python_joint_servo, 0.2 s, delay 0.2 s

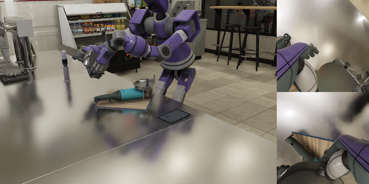R joints 73 40 -38 72 109 -75 105, 586 -128 139, 11 99 11, 2 11 -99, 0, tips 14 40 124, 23 50 125, 6 51 126, -10 43 56. L joints 92 1 -28 62 60 -89 77, 618 -99 231, -36 -85 -37, -69 -3 72, 96, tips 15 32 111, 21 -125 112, 4 -125 113, -13 -126 109. Torso joints 382. Base. Camera 1616 1043 572, -72 -60 -34, -63 77 -2
right.servo_j([1.281, 0.701, -0.660, 1.265, 1.899, -1.303, 1.827])
right.gripper.move(0.000)
right.move_thumb(0.014, 0.040, 0.124)
right.move_index(0.023, 0.050, 0.125)
right.move_middle(0.006, 0.051, 0.126)
right.move_ring(-0.010, 0.043, 0.056)
left.servo_j([1.603, 0.010, -0.484, 1.080, 1.048, -1.545, 1.343])
left.gripper.move(0.096)
left.move_thumb(0.015, 0.032, 0.111)
left.move_index(0.021, -0.125, 0.112)
left.move_middle(0.004, -0.125, 0.113)
left.move_ring(-0.013, -0.126, 0.109)
torso.move(0.382)
base.move(0.000, 0.000, 0.000)

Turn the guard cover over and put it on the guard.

right.servo_j([1.010, 0.728, -0.511, 1.476, 1.984, -0.924, 1.892])
right.move_thumb(0.020, 0.079, 0.100)
right.move_index(0.017, 0.028, 0.114)
right.move_middle(0.004, 0.032, 0.113)
left.servo_j([1.580, -0.015, -0.497, 1.100, 1.025, -1.526, 1.391])
left.move_index(0.021, -0.125, 0.111)
left.move_middle(0.004, -0.125, 0.112)
